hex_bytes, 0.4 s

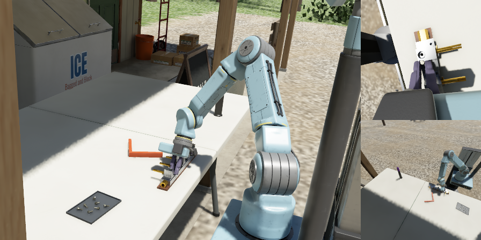R 40 678 1261, -19 87 -46, -92 0 38, 8. Base. Camera 720, 3 36 93, 100 -9 0

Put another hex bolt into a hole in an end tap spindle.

7F58038097E47B97F4FFF800800800
